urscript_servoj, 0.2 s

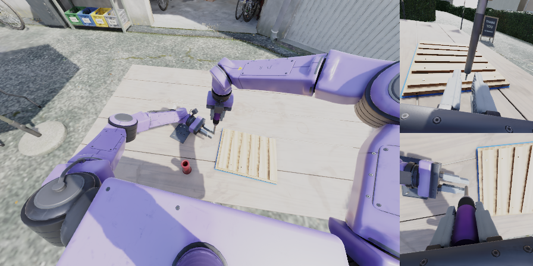R joints 123 5 56 88 106 78 38, 482 23 998, 0 0 -100, 7 -100 0, 31. L joints 63 27 76 55 22 -90 82, 483 31 835, -34 -93 -12, -94 34 -1, 20. Torso joints 768. Base. Camera 116 15 1467, 49 11 -86, 22 -97 0
servoj([2.1441, 0.0894, 0.9746, 1.5305, 1.8448, 1.3556, 0.6606]) # right
rq_move(172) # right
servoj([1.0999, 0.4629, 1.3248, 0.9529, 0.3882, -1.5648, 1.4261]) # left
rq_move(201) # left
set_torso([0.768])
set_base([0.000, 0.000, 0.0000])

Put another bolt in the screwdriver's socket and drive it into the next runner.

servoj([2.1641, 0.1005, 0.9819, 1.5358, 1.8499, 1.3762, 0.6469]) # right
rq_move(199) # right
servoj([1.1073, 0.4667, 1.3213, 0.9272, 0.3986, -1.6092, 1.4513]) # left
set_base([0.000, 0.000, -0.0001])
